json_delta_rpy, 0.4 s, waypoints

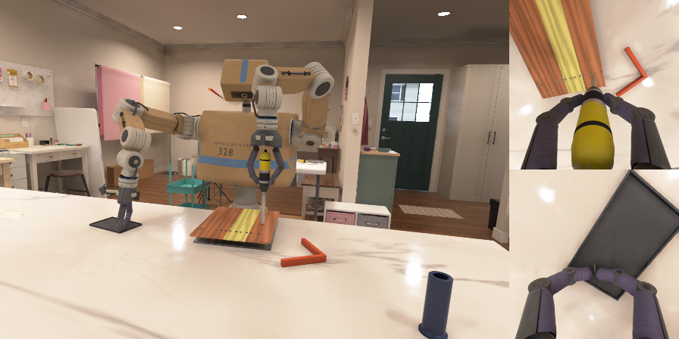R 463 -296 4, 4 -10 -99, -94 -35 0, 5, tips 0 -11 130, 0 11 130. L 456 180 209, 0 0 -100, 10 100 0, 25, tips 0 20 146, 0 -21 146. Base. Camera 1319 361 378, -96 -24 -16, -24 97 4

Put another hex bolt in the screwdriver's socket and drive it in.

{"right": {"position": {"x": -0.4, "y": -0.7, "z": -4.3}, "grip": 0.02, "thumb": {"thumb_x": 0.0, "thumb_y": 1.7, "thumb_z": -0.9}, "index": {"index_x": 0.0, "index_y": -1.5, "index_z": -0.5}}, "left": {"position": {"x": -0.5, "y": 0.2, "z": 1.0}, "grip": 0.08, "thumb": {"thumb_x": 0.0, "thumb_y": -22.8, "thumb_z": -9.9}, "index": {"index_x": 0.0, "index_y": 33.1, "index_z": -16.0}}}
